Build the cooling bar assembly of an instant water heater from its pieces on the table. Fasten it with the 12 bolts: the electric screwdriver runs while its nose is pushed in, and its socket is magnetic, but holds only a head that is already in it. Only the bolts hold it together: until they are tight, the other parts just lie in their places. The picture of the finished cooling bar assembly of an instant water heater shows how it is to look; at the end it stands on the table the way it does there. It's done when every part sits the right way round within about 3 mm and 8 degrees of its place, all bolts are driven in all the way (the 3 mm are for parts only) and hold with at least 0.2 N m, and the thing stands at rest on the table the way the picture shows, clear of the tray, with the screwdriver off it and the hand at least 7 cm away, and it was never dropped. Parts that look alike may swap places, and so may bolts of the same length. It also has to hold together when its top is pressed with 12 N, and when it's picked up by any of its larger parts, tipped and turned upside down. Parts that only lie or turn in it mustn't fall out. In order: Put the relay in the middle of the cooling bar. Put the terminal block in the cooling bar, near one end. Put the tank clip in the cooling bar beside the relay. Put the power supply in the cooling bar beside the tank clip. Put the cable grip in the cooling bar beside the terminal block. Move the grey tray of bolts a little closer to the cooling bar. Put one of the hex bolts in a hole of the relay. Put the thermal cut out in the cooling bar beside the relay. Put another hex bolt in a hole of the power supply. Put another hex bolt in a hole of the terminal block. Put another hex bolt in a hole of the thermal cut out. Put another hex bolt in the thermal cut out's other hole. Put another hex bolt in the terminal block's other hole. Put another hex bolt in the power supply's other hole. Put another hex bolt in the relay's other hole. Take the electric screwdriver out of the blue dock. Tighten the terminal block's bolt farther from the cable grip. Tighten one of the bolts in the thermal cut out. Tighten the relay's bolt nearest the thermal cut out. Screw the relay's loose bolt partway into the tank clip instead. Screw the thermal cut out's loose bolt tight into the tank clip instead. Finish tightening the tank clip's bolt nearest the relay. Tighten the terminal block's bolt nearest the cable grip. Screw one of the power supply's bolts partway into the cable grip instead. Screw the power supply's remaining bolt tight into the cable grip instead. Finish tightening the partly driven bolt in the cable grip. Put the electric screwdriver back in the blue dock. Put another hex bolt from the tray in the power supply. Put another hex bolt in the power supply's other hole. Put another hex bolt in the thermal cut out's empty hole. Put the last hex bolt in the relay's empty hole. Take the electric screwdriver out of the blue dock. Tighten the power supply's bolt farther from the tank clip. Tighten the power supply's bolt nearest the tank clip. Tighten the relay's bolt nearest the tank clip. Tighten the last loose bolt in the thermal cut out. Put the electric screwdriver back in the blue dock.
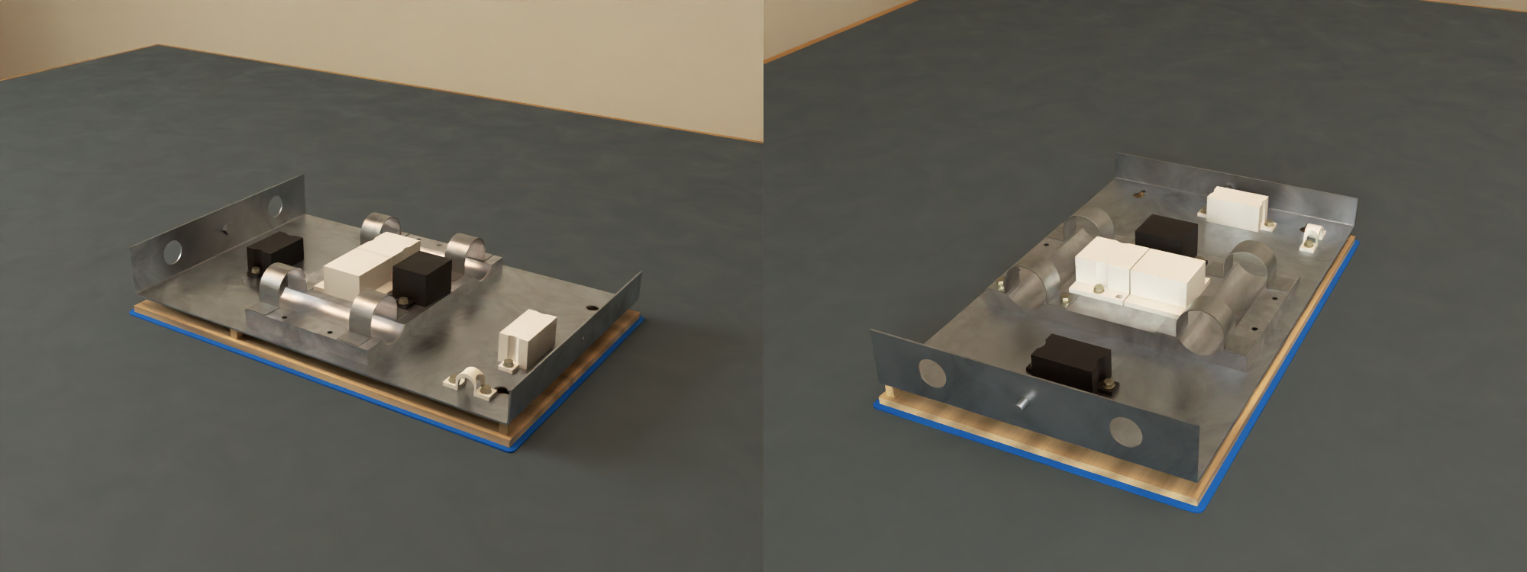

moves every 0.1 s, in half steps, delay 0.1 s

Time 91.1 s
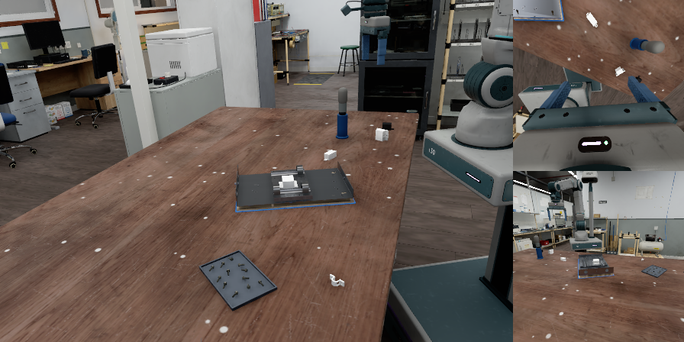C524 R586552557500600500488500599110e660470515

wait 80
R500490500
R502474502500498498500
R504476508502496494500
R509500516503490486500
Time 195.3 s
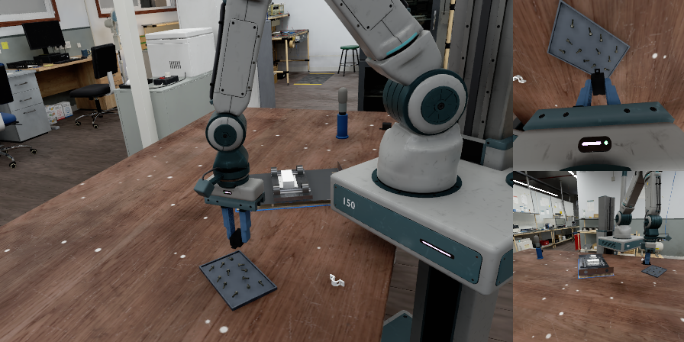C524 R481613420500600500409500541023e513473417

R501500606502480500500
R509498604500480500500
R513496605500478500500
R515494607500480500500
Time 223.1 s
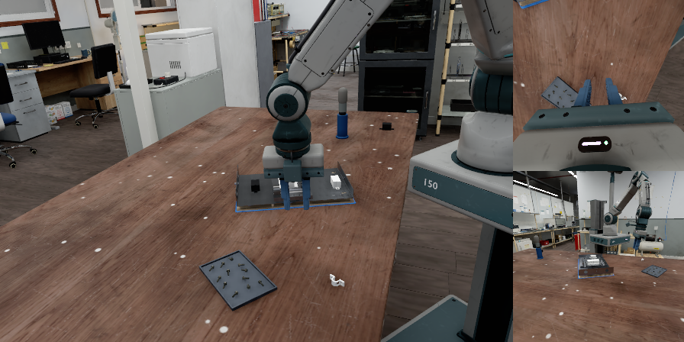C524 R512600420504599512598498482027e568479395

R516520449504540500500
R519524445502540502500
R525528443502538502500
R531532442502538500500
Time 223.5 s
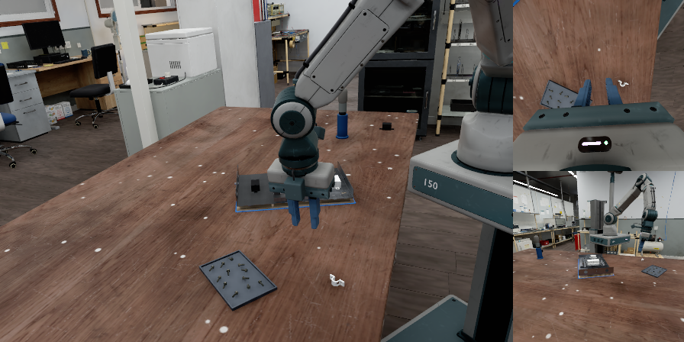C524 R515604409507599513589500454027e571484385

R533534442502538498500
R533536444502538498500
R526540455500530498500
R517542469500520500500
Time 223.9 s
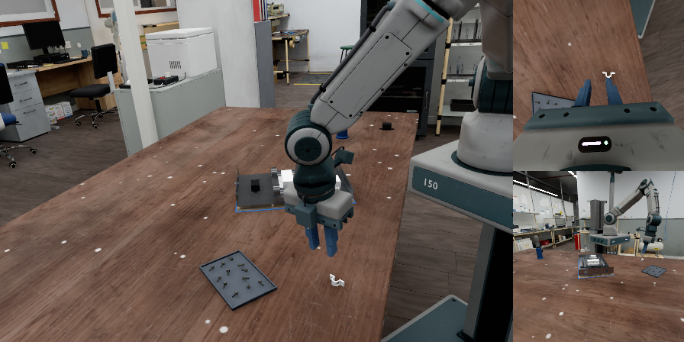C524 R522611397512599512572500431027e574490376

R507536486500510500500
R504526494
R500514498
hold
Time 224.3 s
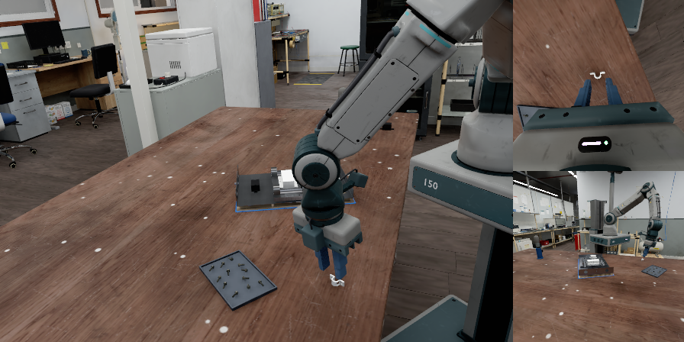C524 R524619392513598511565500424027e573495373

hold
hold
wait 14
R500508502
R500520504500496500500
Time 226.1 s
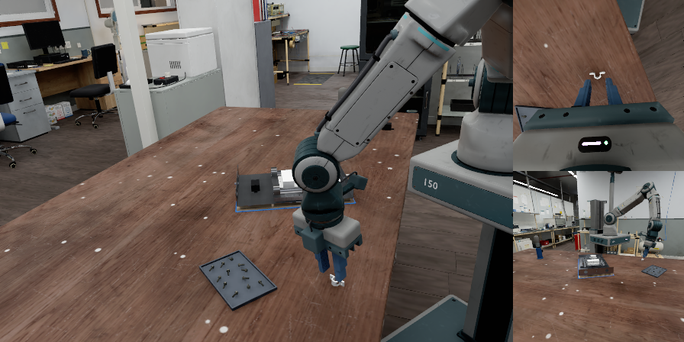C524 R524619392513599511566500424027e573495372

R498526504
R498522502500496500500
R500518502
R502516502
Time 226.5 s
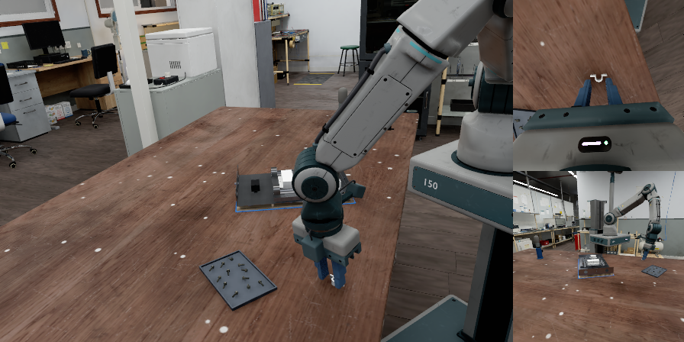C524 R524624393513598512568500426027e570498372

R500510500
R500504500
hold
hold
hold
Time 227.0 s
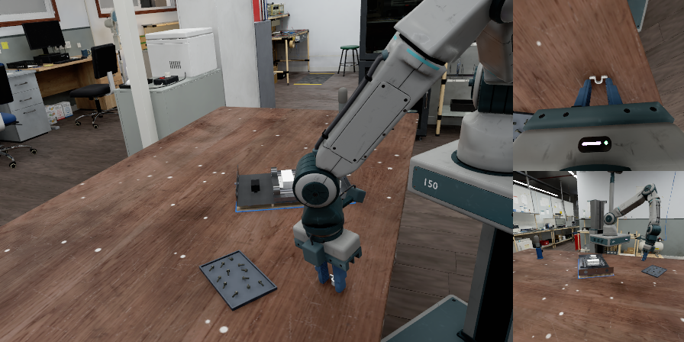C524 R524626393513599512568500426027e569499372

hold
R500500500500500500496
hold
R500500500500500500496
hold
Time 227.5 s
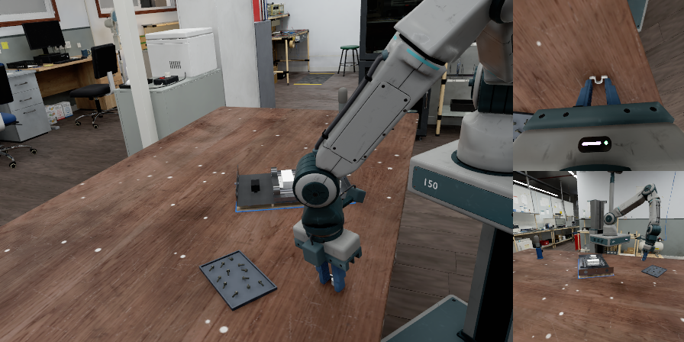C524 R524626393513599512568500426019e569499372

R500500500500500500496
hold
R500500500500500500496
hold
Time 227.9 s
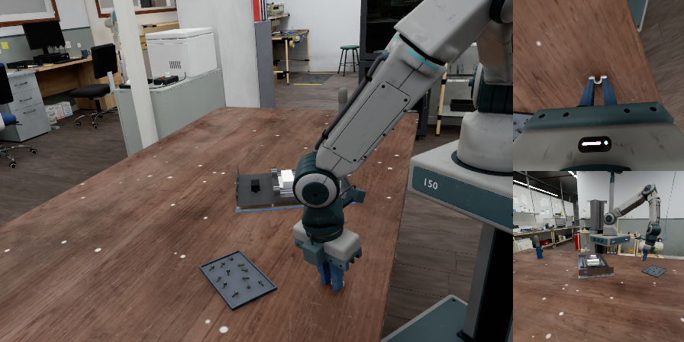C524 R524626393513599512568500426013e569499372

R500500500500500500497
hold
R500492500500500500497
R500480500500500500497
R500474498500500500497
R500478498500500500497
